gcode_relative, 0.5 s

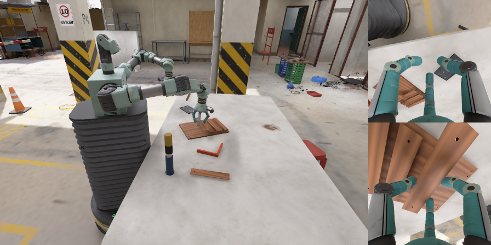R 572 -18 73, -8 -1 -100, -99 -10 8, 53, tips 0 -37 147, 29 17 146, -28 17 146. L 414 341 170, 0 0 -100, 0 100 0, 36, tips 0 26 147, 22 -13 146, -22 -13 147. Base. Camera 228 -1167 702, 18 87 -47, 98 -20 0

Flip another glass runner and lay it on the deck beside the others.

T1 G91 G1 X0.0 Y13.8 Z-15.8 A0.3 B-1.4 C0.0 S38.3
T2 G91 G1 X0.0 Y0.0 Z0.0 A0.0 B0.0 C0.0 S35.7
